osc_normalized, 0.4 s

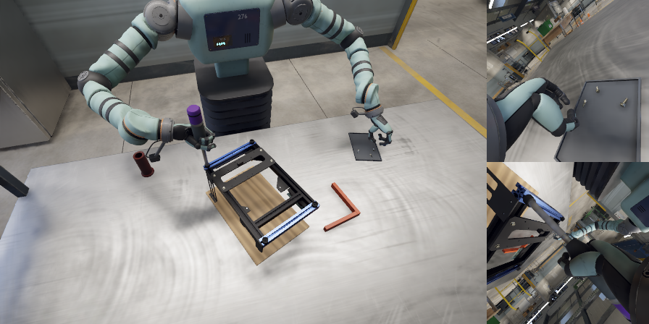R 529 -132 261, 70 70 -17, -72 67 -19, 0, tips 31 55 86, 17 29 61, 5 27 61. L 432 492 19, 19 -5 -98, -81 -58 -12, 5, tips 14 -27 90, 15 -52 92, 6 -37 63. Base. Camera 993 -133 744, -63 10 -77, 20 98 -4

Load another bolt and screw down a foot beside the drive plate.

[-0.002, 0.001, -0.023, 0.000, 0.000, 0.000, 1.00, 0.006, -0.001, -0.005, 0.000, 0.000, 0.000, 0.000, 0.000, 0.000, 0.000, 0.000, 0.000, 0.000, 0.000, 0.000, 0.89, 0.000, 0.000, 0.000, 0.000, 0.000, 0.000, 0.000, 0.000, 0.000, 0.000, 0.000, 0.000]
